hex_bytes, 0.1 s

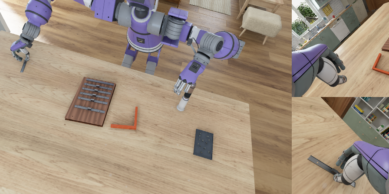R -627 874 847, 0 100 0, -99 0 -10, 22, tips 15 28 125, 24 65 126, 6 65 126, -10 40 66. L 223 609 493, -10 98 -14, 56 17 81, 15, tips 15 -32 125, 24 -62 126, 7 -62 125, -10 -40 66. Base. Camera 902, 11 81 58, 99 -13 0

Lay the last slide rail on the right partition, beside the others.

8157F380F800800800C5F800800800800800800800800800800800800800800800800800800D7B800800800800800800800800800800800800800800800
